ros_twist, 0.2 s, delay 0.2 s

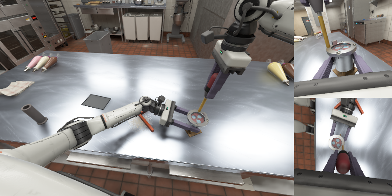R 531 -105 222, 0 0 -100, 98 17 0, 36. L 492 -106 58, -1 -98 -18, -100 1 0, 66. Base. Head 18 45. Camera 146 25 512, 67 22 -71, 31 -95 0

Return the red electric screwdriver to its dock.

right_twist: {linear: {x: 0.000, y: 0.000, z: 0.000}, angular: {x: 0.00, y: 0.00, z: 0.00}}
right_gripper: {position: 0.026}
left_twist: {linear: {x: 0.000, y: 0.000, z: 0.000}, angular: {x: 0.00, y: 0.00, z: 0.00}}
left_gripper: {position: 0.055}
cmd_vel: {linear: {x: 0.000, y: 0.000}, angular: {z: 0.00}}
head: {pan: 0.00, tilt: 0.00}
